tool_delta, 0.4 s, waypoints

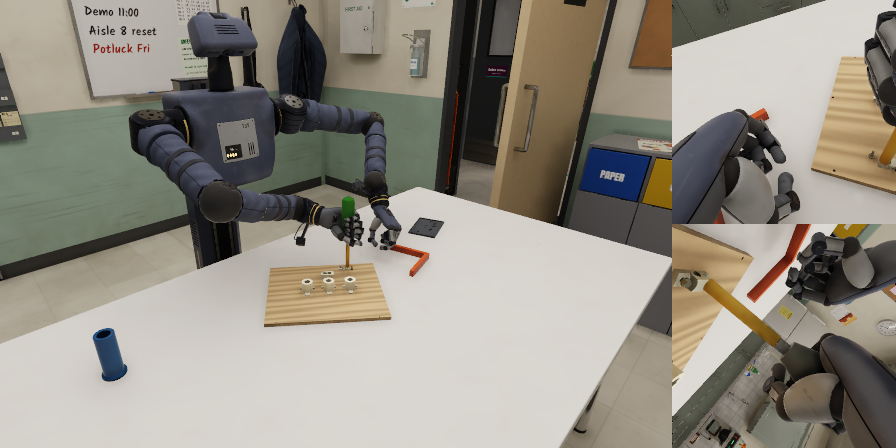R 62 490 997, 49 9 -87, 85 15 50, 0, tips 36 62 103, 20 34 73, 6 33 72, -9 28 68, -21 27 68. L 127 582 1114, -30 91 -29, -69 0 72, 3, tips 18 -34 106, 18 -60 108, 6 -43 74, -10 -40 66, -22 -39 60. Camera 624, 0 41 91, 100 0 0

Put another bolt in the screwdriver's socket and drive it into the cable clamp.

R503500500500500500500t498503499i502509483m500512484r498516487l500512478 L500500500500500500499t500500500i500500500m500500500r500500500l500500500
